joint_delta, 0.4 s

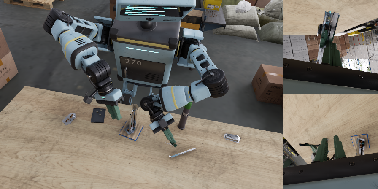R joints 146 21 -122 92 126 -49 -103, 545 -32 334, 18 38 -91, -33 -85 -42, 16. L joints 120 22 -124 113 50 -109 -61, 511 228 195, 56 67 -49, -55 74 38, 0. Torso joints 449. Base. Camera 1119 129 1007, -73 -8 -67, -18 98 8

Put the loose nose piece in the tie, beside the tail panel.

R439396550267605296474523 L522429476516392510486500 B500500500
